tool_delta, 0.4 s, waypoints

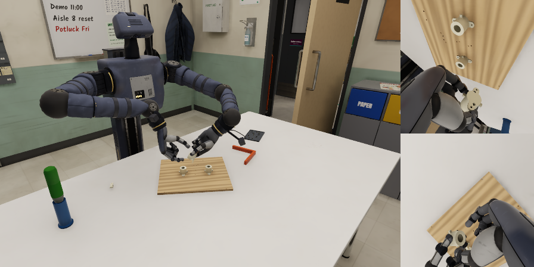R -68 470 867, 89 46 5, -42 85 -32, 26, tips 14 18 124, 15 75 125, 6 43 74, -10 40 66, -21 39 60. L -35 484 870, -78 30 -55, 17 -75 -64, 13, tips 15 -28 124, 15 -67 125, 7 -45 62, -10 -42 56, -22 -42 51. Camera 624, 0 41 91, 100 0 0

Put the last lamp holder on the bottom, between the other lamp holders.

R500501522499500499501t500500500i500500500m500500500r500500499l500500500 L500500500500500500487t501489497i502511497m500500500r500500500l500500500
